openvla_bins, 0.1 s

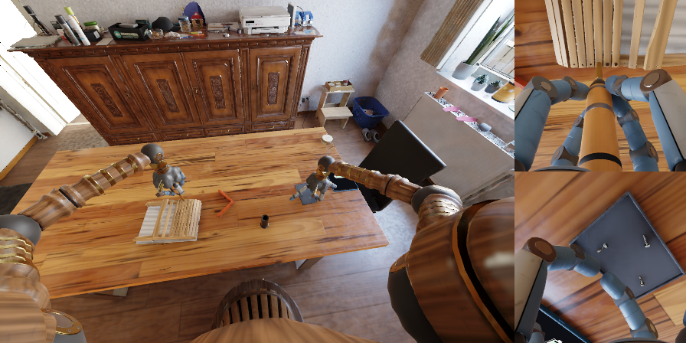R 342 136 1105, 1 61 79, -30 -75 59, 9, tips 0 -14 163, 146 0 158, 0 14 163, -145 0 159. L -424 99 952, -1 60 80, -67 58 -45, 22, tips 0 22 179, 20 -12 177, -10 -20 177, -18 11 177. Base. Camera 990, 0 -61 -79

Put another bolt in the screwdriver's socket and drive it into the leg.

128 128 128 128 128 128 12 128 128 128 128 128 128 128 128 128 128 128 128 128 128 128 128 128 128 9 128 129 128 128 128 128 128 128 128 128 128 128 128 128 128
